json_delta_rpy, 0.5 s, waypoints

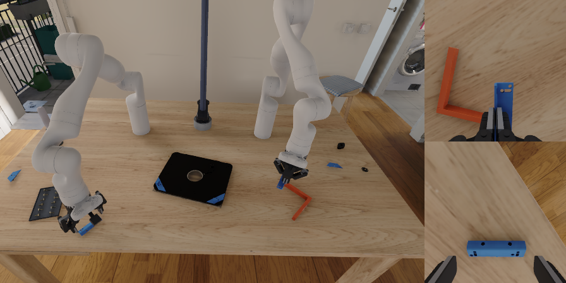R 630 -374 45, -6 -8 -100, 80 -60 0, 85. L 477 336 113, 0 -1 -100, -49 -87 1, 1. Camera 1072 28 783, -77 2 -64, 0 100 4

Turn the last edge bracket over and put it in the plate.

{"right": {"position": {"x": -1.0, "y": -3.8, "z": -22.5}, "rotation": {"roll": -0.1, "pitch": -0.3, "yaw": 0.1}}, "left": {"position": {"x": 2.6, "y": -108.7, "z": 0.8}, "rotation": {"roll": -0.3, "pitch": 0.0, "yaw": -21.5}, "grip": 0.00}}
